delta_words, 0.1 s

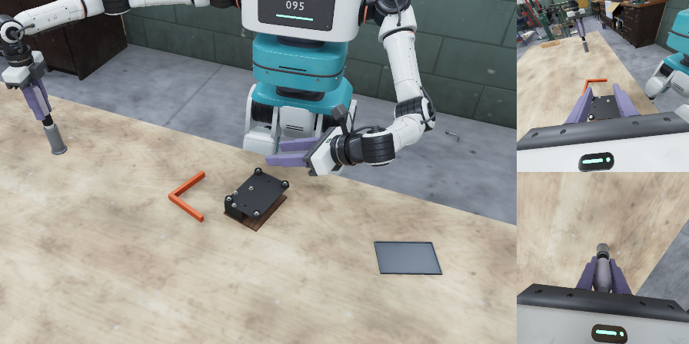R -639 770 1082, 2 100 0, 15 -1 99, 29. L 43 696 805, -74 47 48, 55 0 84, 50. Base. Camera 918, 0 68 73, 100 1 0

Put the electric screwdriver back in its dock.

R down 1 near 1 tipaway 0 open 23 L right 1 up 2 tipaway 0 B500500500
